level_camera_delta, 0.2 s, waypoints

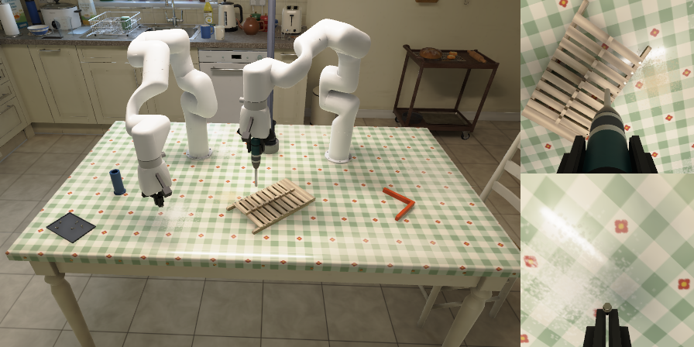R -354 790 984, 3 100 -4, -78 0 -63, 2. L -12 628 1084, 1 100 -1, -95 1 31, 34. Camera 891, 0 57 82, 100 -1 0

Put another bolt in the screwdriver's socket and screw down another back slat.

R536496508498465497498 L500499500500500500466
